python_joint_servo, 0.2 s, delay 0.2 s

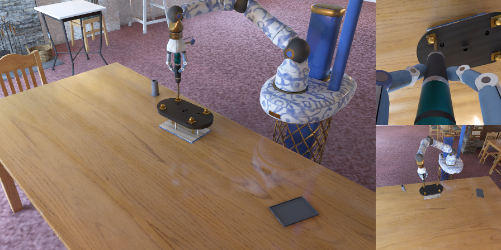R joints 93 60 76 82 -57 82 -66, 383 -417 281, 1 2 -100, 66 75 2, 20, tips 0 -25 145, 15 10 145, -7 8 145. Torso joints 596. Base. Camera 1393 694 933, -59 -60 -54, -72 70 0
arm.servo_j([1.623, 1.044, 1.328, 1.432, -0.989, 1.426, -1.151])
arm.gripper.move(0.020)
arm.move_thumb(0.000, -0.025, 0.145)
arm.move_index(0.015, 0.010, 0.145)
arm.move_middle(-0.007, 0.008, 0.145)
torso.move(0.596)
base.move(0.000, 0.000, 0.000)

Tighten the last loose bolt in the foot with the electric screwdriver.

arm.servo_j([1.629, 1.041, 1.330, 1.420, -0.985, 1.436, -1.166])
arm.move_thumb(0.000, 0.005, 0.129)
arm.move_index(-0.019, -0.012, 0.116)
arm.move_middle(0.023, -0.014, 0.114)
